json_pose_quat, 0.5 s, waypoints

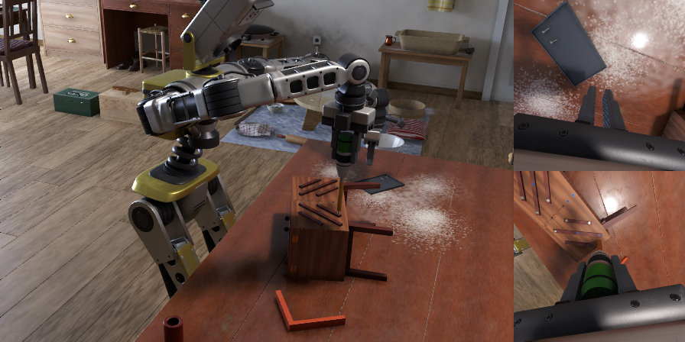R 519 -116 338, -1 0 -100, 100 0 -1, 37. L 414 392 117, -1 -1 -100, 27 -96 0, 12. Base. Camera 987 -1352 885, -45 79 -41, 86 50 2
{"right": {"position": [0.519, -0.116, 0.338], "rotation": [0.000, -0.708, -0.707, 0.004], "gripper": 0.037}, "left": {"position": [0.414, 0.392, 0.117], "rotation": [0.002, 0.991, 0.136, -0.004], "gripper": 0.012}, "base": [0.000, 0.000, 0.000]}

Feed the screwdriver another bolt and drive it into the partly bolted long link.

{"right": {"position": [0.520, -0.116, 0.337], "gripper": 0.000}, "left": {"position": [0.419, 0.424, 0.101], "rotation": [0.001, 0.899, 0.439, -0.002]}, "base": [-0.001, 0.000, 0.000]}
